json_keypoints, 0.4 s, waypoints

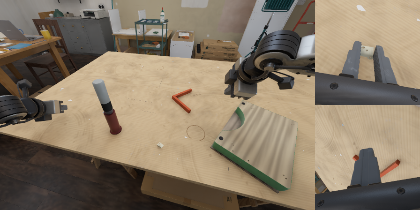R 508 -230 151, 53 -6 -85, -83 16 -53, 0. L 478 453 51, 73 17 -67, 22 -98 -1, 21. Base. Head 4 42. Camera 124 6 414, 74 5 -67, 7 -100 0
{"right": {"points": [444.4, -222.3, 253.1, 516.0, -231.6, 156.7, 499.4, -228.5, 146.1]}, "left": {"points": [390.9, 432.6, 131.6, 482.5, 432.7, 51.3, 473.5, 472.7, 51.6]}, "base": [0.0, 0.0, 0.000], "head": [0.069, 0.732]}

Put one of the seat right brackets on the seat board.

{"right": {"points": [444.2, -222.2, 253.2, 515.9, -231.5, 156.9, 499.2, -228.3, 146.2]}, "left": {"points": [391.6, 432.2, 150.8, 480.8, 442.5, 70.6, 476.5, 462.0, 70.7]}, "head": [0.067, 0.733]}
